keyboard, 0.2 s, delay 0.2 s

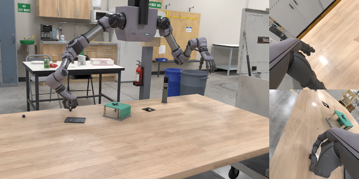R -381 547 1660, 0 100 0, 99 0 16, 0, tips 15 36 109, 22 55 110, 5 44 68, -11 41 61, -27 39 55. L 528 289 1958, 0 100 0, -34 0 94, 96, tips 15 12 123, 26 -105 124, 5 -106 125, -16 -106 122, -40 -102 103. Base. Camera 560, 1 23 97, 100 -6 0

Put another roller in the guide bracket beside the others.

R> d5 r14 s1 e1
